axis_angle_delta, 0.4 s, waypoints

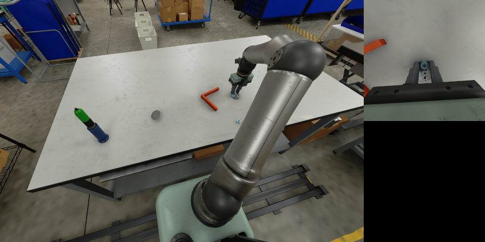R 521 -327 18, 4 0 -100, 0 -100 0, 23. Base. Camera 4 131 548, 58 -15 -80, -25 -97 0

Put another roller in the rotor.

position: -0.4 -0.1 1.1; rotation: -0.04 -1.00 0.00 5.7
